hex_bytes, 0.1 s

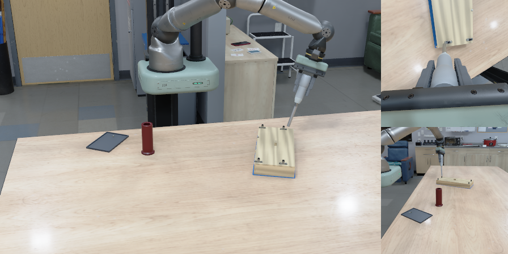R 405 586 1707, -29 95 -13, -94 -27 19, 35. Base. Camera 771, 0 39 92, 100 0 0

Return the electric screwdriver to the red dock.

8228327DD85A7B17F8C4A800800800
